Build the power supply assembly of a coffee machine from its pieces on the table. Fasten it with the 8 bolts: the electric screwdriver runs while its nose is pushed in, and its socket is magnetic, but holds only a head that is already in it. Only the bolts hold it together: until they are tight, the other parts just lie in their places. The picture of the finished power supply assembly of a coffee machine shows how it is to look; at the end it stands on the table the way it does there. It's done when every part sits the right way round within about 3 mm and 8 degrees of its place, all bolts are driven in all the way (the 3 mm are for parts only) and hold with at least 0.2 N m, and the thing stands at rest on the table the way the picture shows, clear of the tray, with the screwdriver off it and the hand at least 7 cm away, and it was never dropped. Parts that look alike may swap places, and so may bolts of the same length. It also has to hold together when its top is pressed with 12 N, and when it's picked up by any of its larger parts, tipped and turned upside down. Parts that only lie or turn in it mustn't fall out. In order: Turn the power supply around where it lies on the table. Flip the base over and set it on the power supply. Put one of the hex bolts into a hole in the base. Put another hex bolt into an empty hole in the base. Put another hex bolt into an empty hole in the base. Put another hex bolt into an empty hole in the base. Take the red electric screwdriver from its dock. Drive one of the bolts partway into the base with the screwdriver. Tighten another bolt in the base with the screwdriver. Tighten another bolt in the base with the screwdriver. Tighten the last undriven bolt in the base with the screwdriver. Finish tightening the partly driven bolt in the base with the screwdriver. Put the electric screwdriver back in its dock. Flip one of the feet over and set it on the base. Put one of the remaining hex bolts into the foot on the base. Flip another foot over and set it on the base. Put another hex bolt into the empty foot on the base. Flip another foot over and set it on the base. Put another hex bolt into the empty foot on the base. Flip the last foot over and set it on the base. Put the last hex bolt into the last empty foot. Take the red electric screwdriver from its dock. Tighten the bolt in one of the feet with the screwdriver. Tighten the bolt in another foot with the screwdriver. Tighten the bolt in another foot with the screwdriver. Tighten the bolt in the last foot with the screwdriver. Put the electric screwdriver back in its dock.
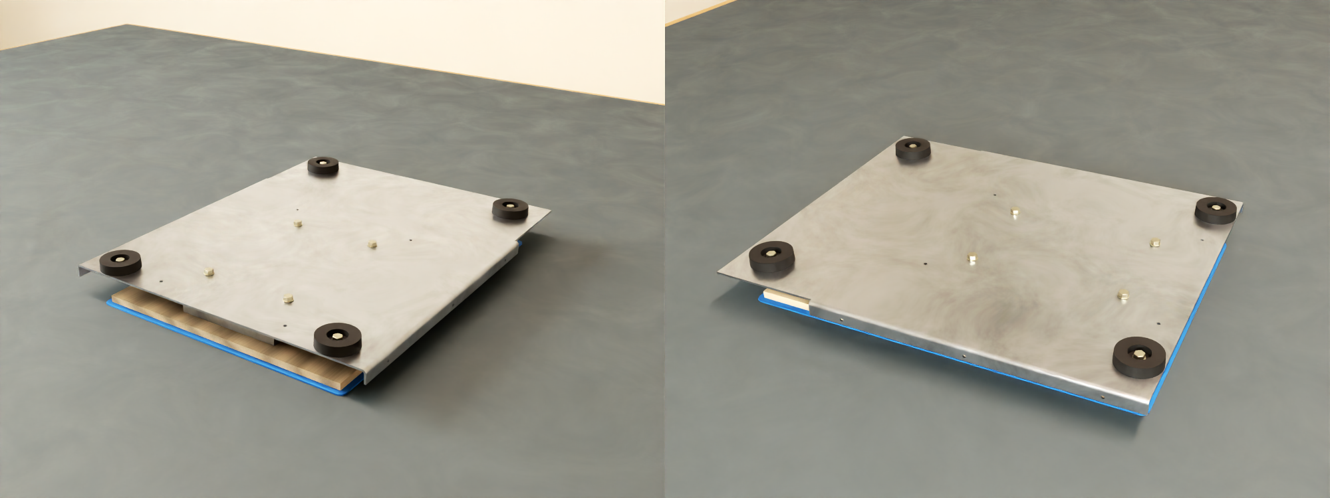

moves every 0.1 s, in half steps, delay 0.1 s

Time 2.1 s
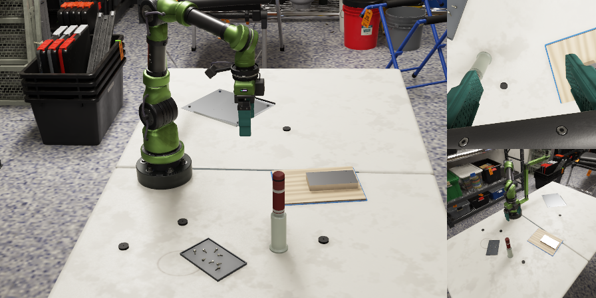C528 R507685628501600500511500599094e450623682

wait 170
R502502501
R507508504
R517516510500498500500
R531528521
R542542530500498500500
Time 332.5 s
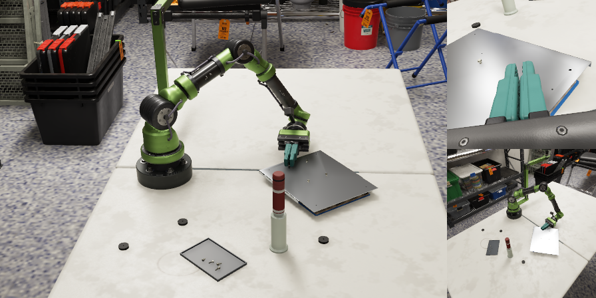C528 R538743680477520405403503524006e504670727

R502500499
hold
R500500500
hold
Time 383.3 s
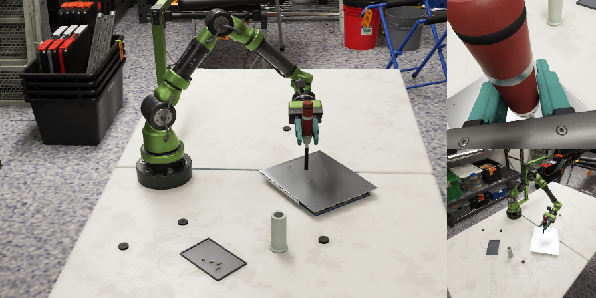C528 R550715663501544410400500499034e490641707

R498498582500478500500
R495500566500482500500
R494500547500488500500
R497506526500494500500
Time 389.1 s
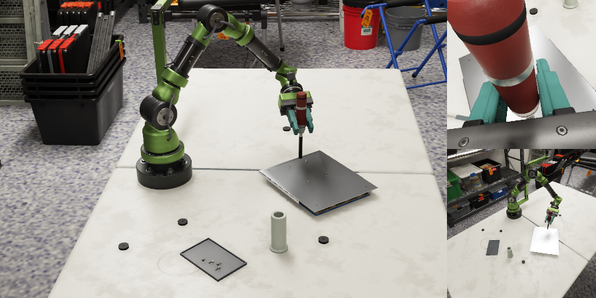C528 R549718681516544411402500482034e486640714

R513500501
R515502500
R516504500
R515504500
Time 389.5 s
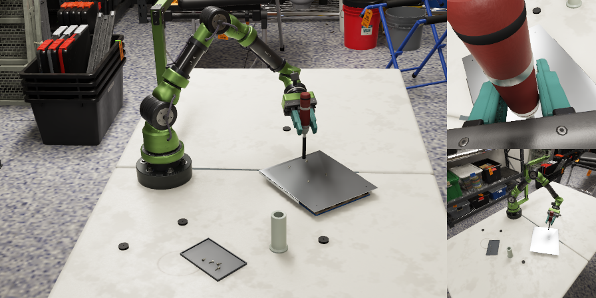C528 R552718681515544411402500483034e487641714

R511504501
R507504502
R502504501
R500502500
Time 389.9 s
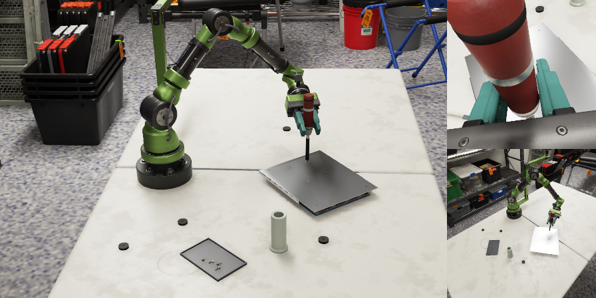C528 R554719681516544411402500483034e489643714

R500502500
R500502500
R500502500
R498502501
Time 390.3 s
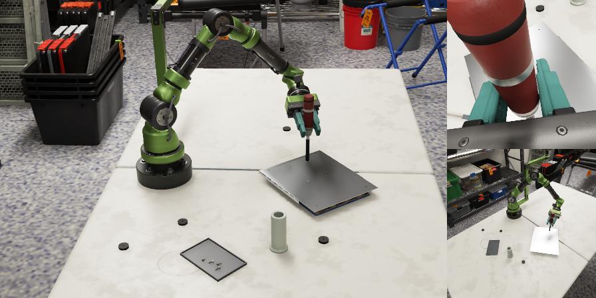C528 R554720681516544411402500482034e490643714

R496502501
hold
R499502498
R501500496
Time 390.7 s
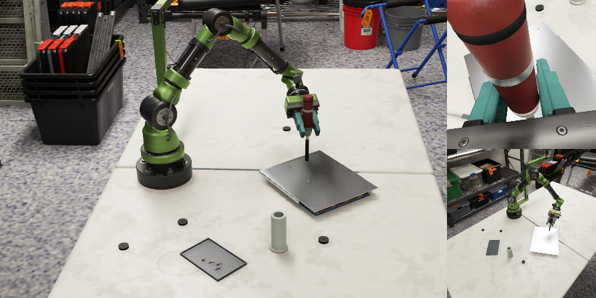C528 R554720681516544412402500482034e489643715

R503500497
R502500499
R501500502
R499500502
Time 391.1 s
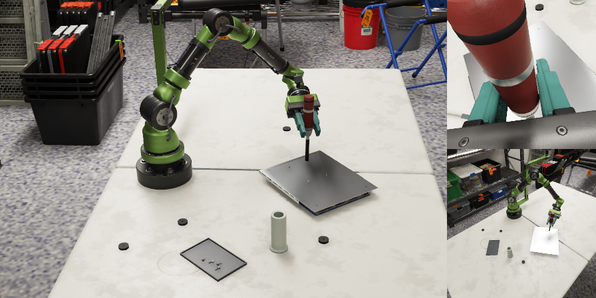C528 R554720681515544412402499482034e490643714

R498502501
hold
hold
R500504500
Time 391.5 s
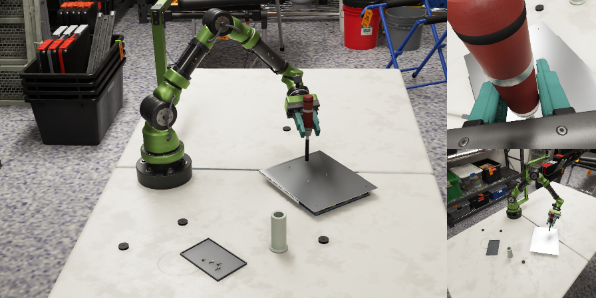C528 R554720681516544411402500482034e489643715

R500506500
R499508498
R499508498
R499508498
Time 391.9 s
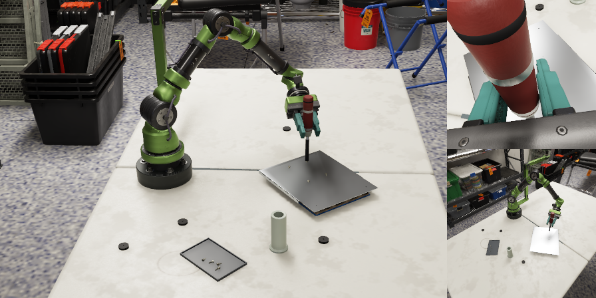C528 R554721681516544412402500482034e490644715

R500508500
hold
hold
R499504498
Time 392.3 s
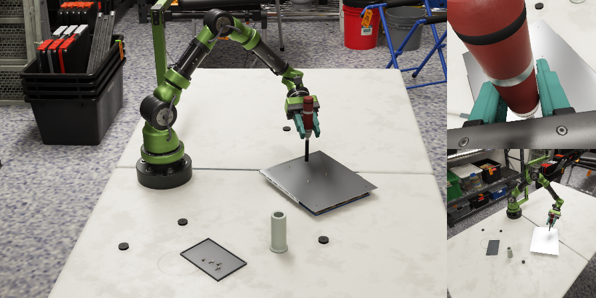C528 R554721681515544412402499482034e490644715

hold
hold
R500500500
R500496500
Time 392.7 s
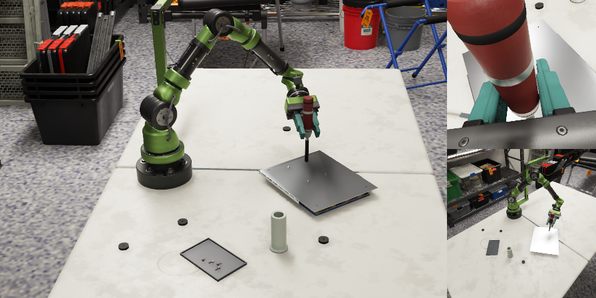C528 R554721681516544412402499482034e490644715

R500496500
R500498500
hold
hold
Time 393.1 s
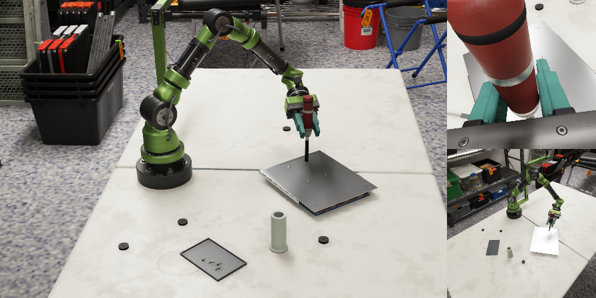C528 R554720681516544412402500482034e490644715

hold
hold
hold
hold
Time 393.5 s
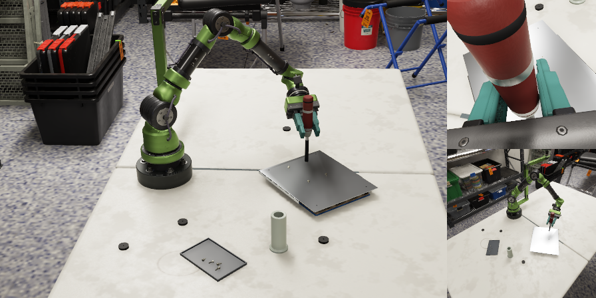C528 R554720681516544412402500482034e490644715

hold
hold
hold
hold
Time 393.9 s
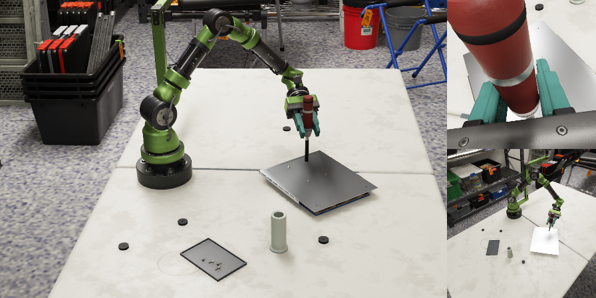C528 R554720681516544412402500482034e490644715

hold
hold
hold
hold
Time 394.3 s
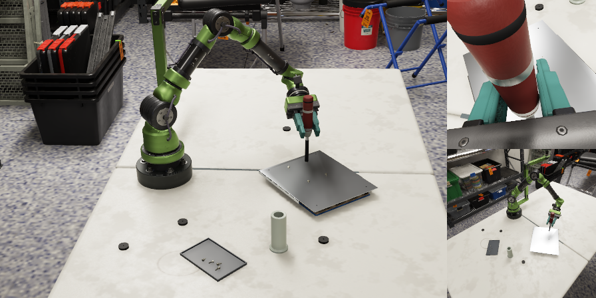C528 R554720681516544412402500482034e490644715

hold
hold
hold
hold
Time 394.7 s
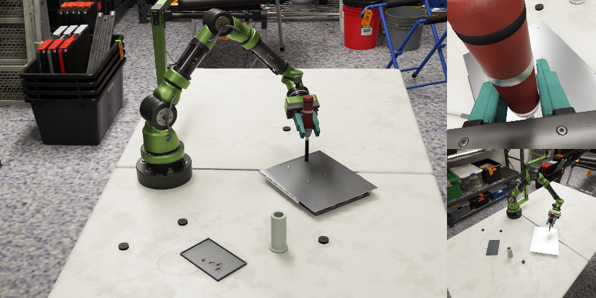C528 R554720681516544412402500482034e490644715

R500500500
R501500502
R501502502
R500504500
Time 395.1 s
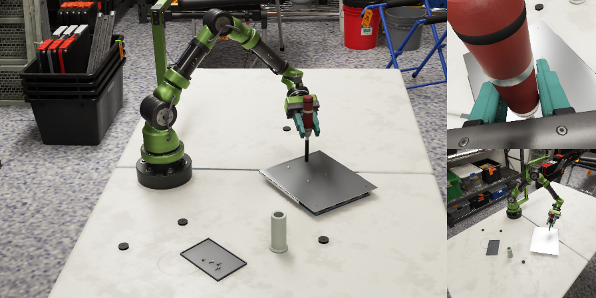C528 R554720681515544411402499483034e490644715

R500506500
R500506500
R500506500
R502506499
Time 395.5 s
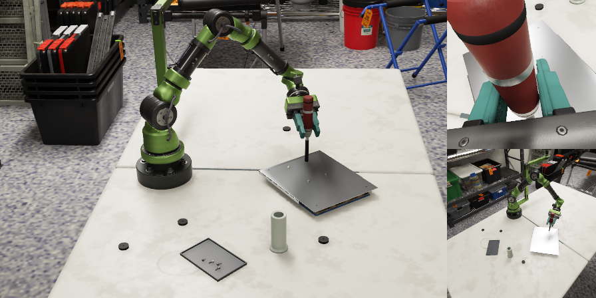C528 R554721681515544411402499482034e490644715

R500506500
R500506500
hold
R500506500
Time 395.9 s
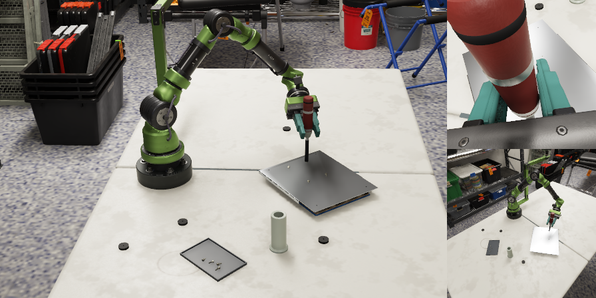C528 R554721681515544411402499482034e490644715

hold
hold
hold
hold
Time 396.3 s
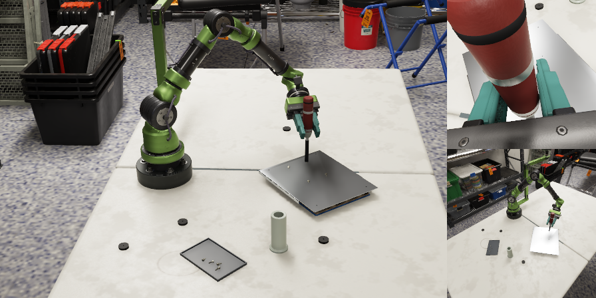C528 R554721681515544411402499482034e490644715

R500506500
hold
hold
hold
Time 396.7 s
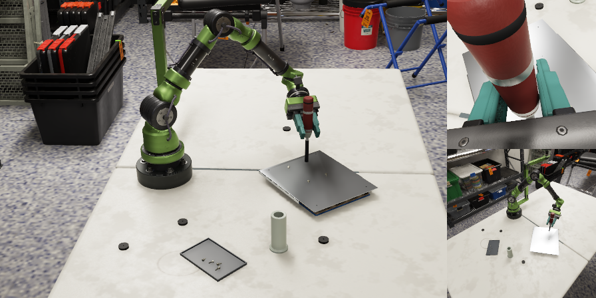C528 R554721681515544411402499482034e490644715

R500506500
hold
hold
R500506500e504500493
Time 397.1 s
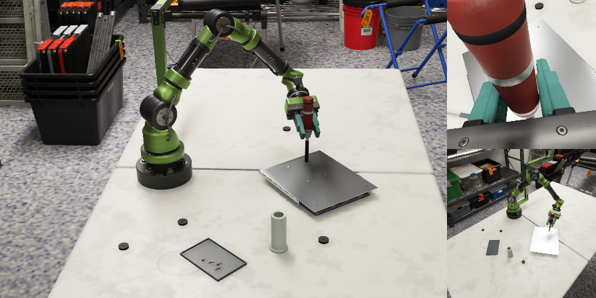C528 R554721681515544411402499482034e490644715

hold
R500508500
hold
hold
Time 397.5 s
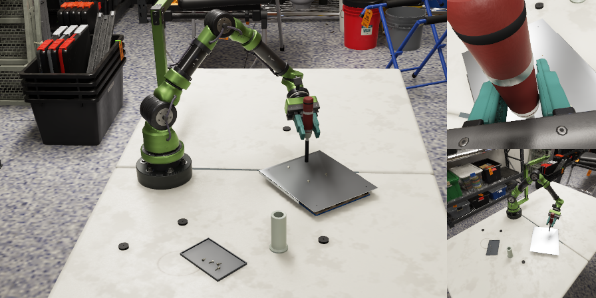C528 R554722681515544411402499482034e491644714

hold
hold
hold
R499508498
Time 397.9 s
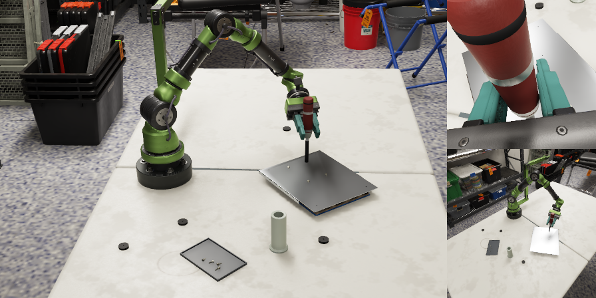C528 R554722681515544411402499482034e491644714

hold
hold
R500506500499500498500
hold
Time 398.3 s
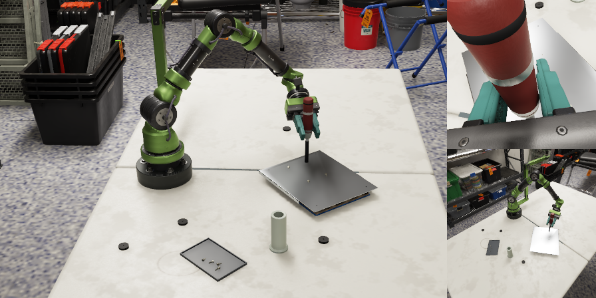C528 R554722681516544412402499482034e491644714

hold
hold
hold
hold
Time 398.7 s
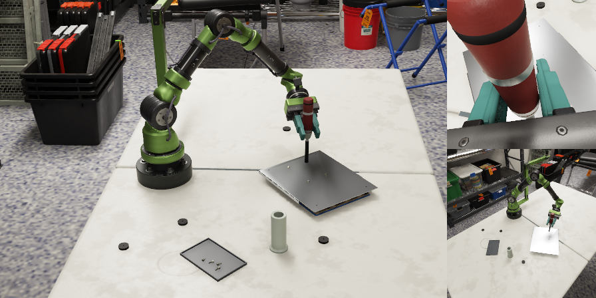C528 R554722681516544412402499481034e491644714

hold
R500508500
hold
R500506500
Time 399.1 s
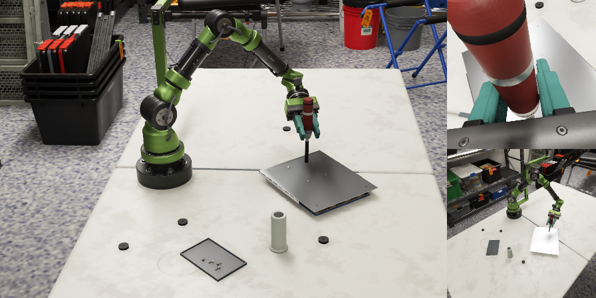C528 R554722681516544412402499482034e491644714

hold
hold
hold
hold
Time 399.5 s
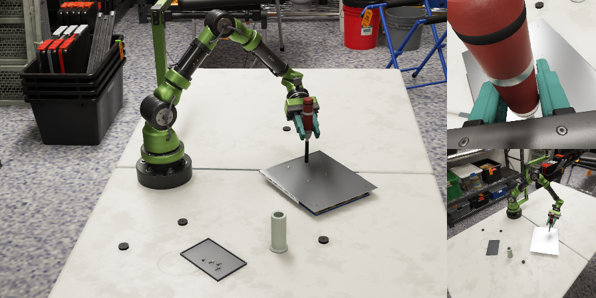C528 R554722681516544412402499482034e491644714

hold
hold
hold
hold
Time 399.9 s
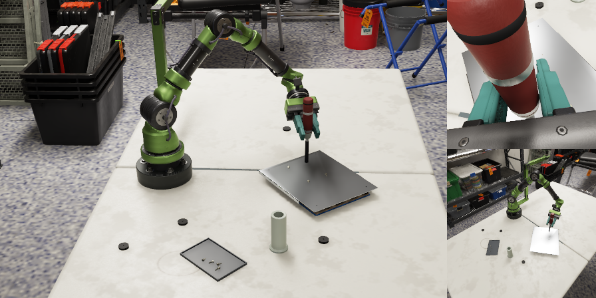C528 R554722681516544412402499482034e491644714

hold
hold
hold
hold
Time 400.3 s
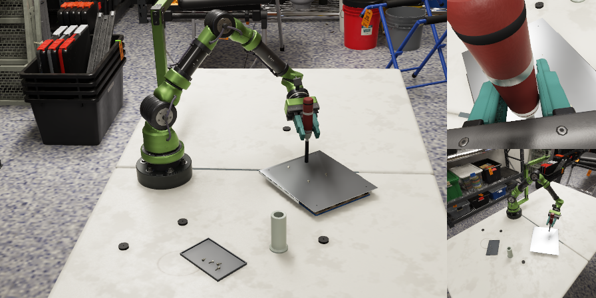C528 R554722681516544411402499482034e491644714

hold
hold
hold
hold
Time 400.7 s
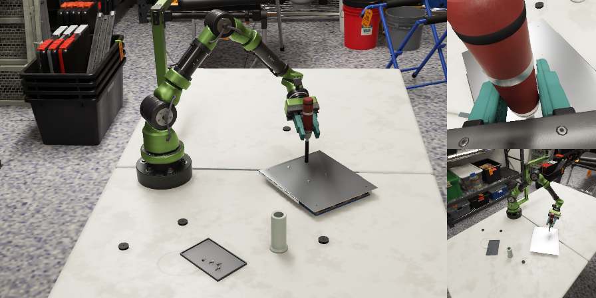C528 R554722681516544411402499482034e491644714

hold
hold
hold
hold
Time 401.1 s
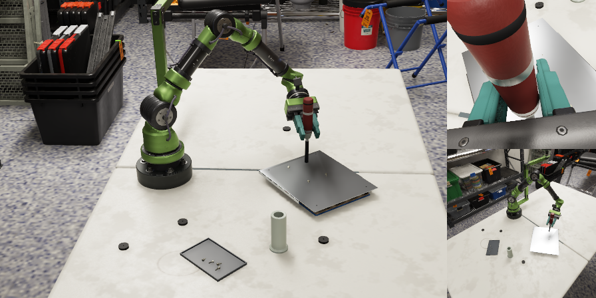C528 R554722681516544411402499482034e491644714

hold
hold
hold
hold
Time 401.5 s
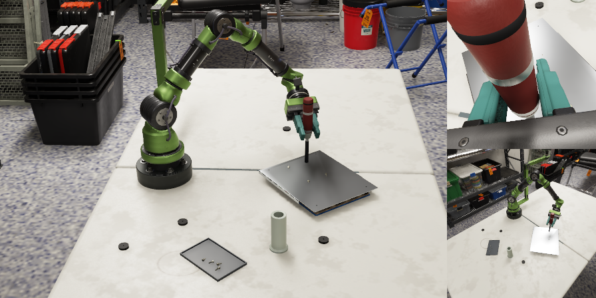C528 R554722681516544411402499482034e491644714

hold
hold
hold
hold
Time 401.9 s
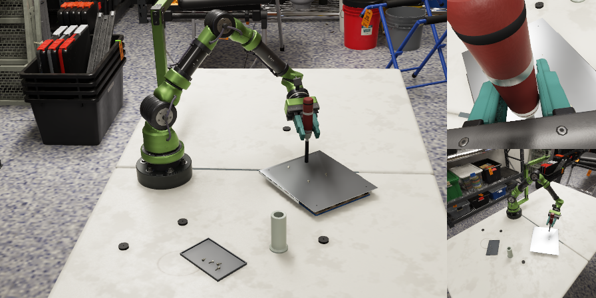C528 R554722681516544411402499482034e491644714

hold
hold
hold
hold
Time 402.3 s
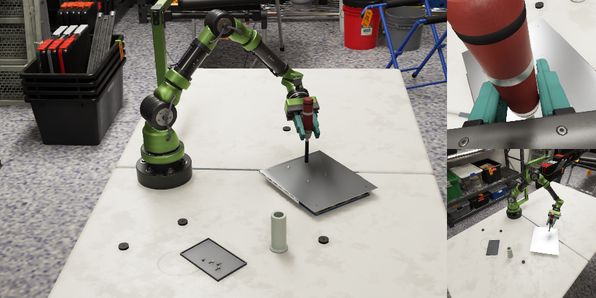C528 R554722681516544411402499482034e491644714

hold
hold
hold
hold
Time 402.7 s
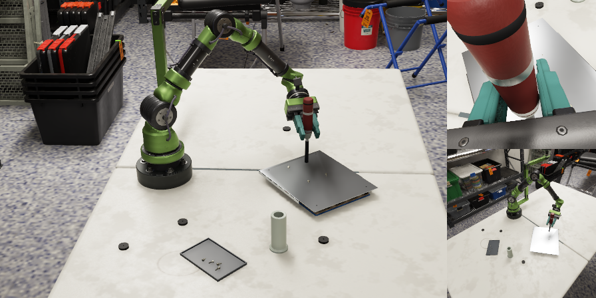C528 R554722681516544411402499482034e491644714

hold
hold
hold
hold
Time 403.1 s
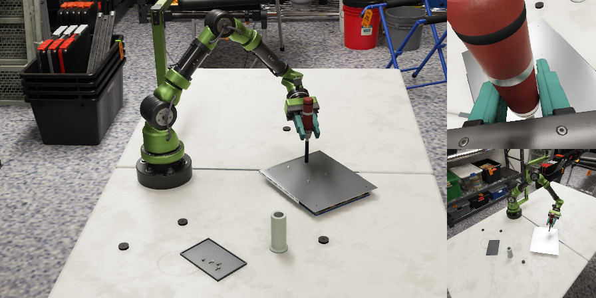C528 R554722681516544411402499482034e491644714

hold
hold
hold
hold
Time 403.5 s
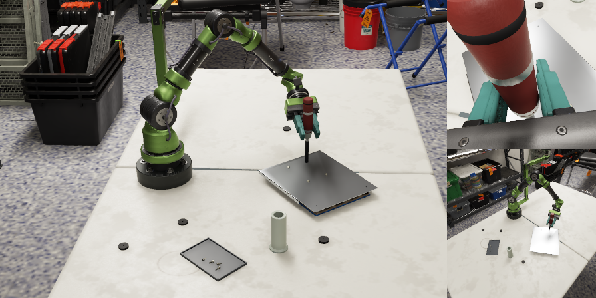C528 R554722681516544411402499482034e491644714

hold
hold
hold
hold
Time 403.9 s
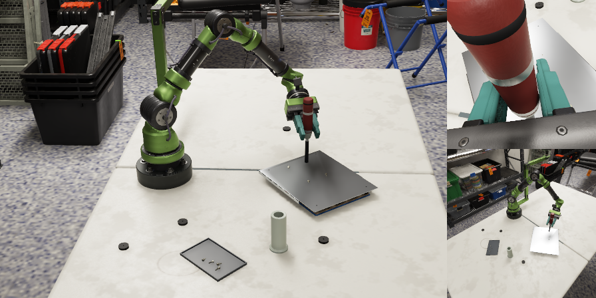C528 R554722681516544411402499482034e491644714

hold
hold
hold
hold
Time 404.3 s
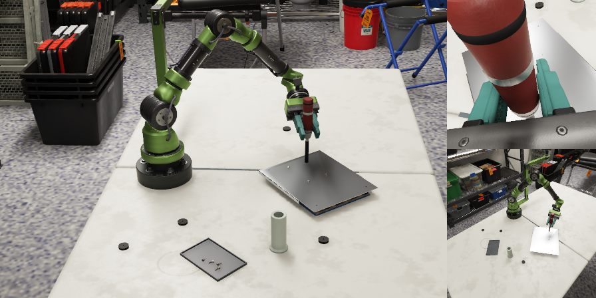C528 R554722681516544411402499482034e491644714

R500504500
R499498498
R499488498
R499478498
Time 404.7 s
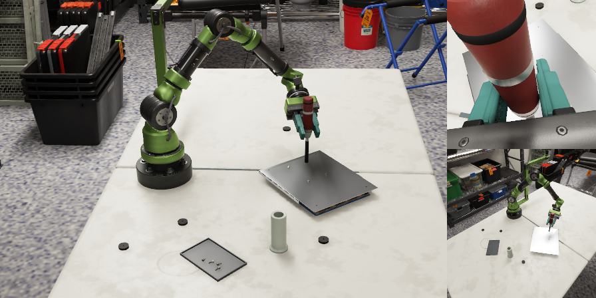C528 R554721681516544412402500482034e490644714

R495470495
R481476491
R462484482
R441488473
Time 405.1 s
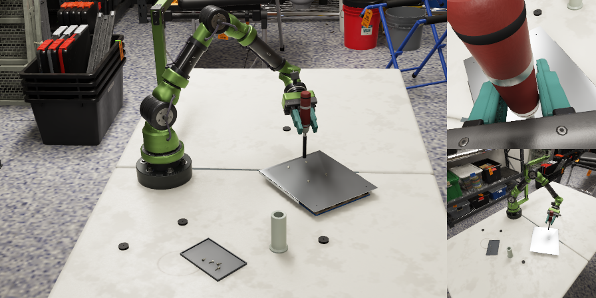C528 R551716679516544412402500482034e487641712

R434490471
R441494473
R457500481
R477510492
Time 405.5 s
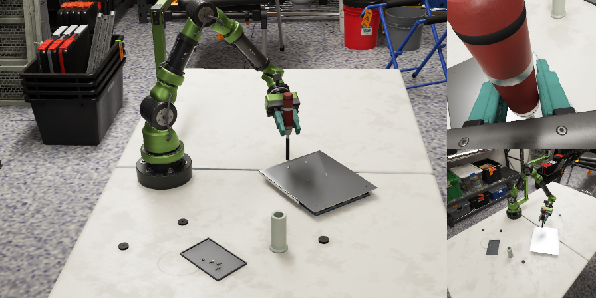C528 R538715674516544412402500482034e478634708

R489514499
R496510499
R500504500
R500502500
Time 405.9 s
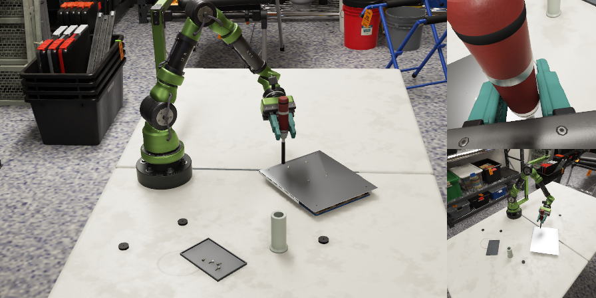C528 R535717673516544411402500482034e478633708

hold
hold
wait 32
R500498500501500498500
R502500499503500495500
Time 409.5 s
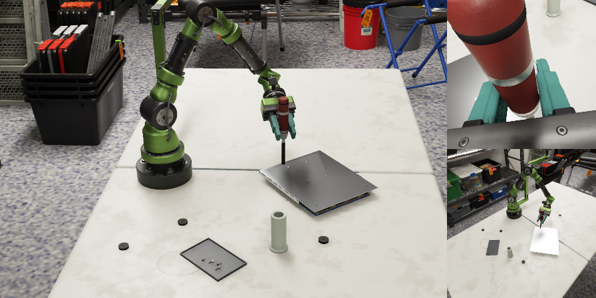C528 R535717673516544411402500482034e478634708

R501500498502500493500
R499502498504500491500
R501504498504500491500
R501504496504500491500
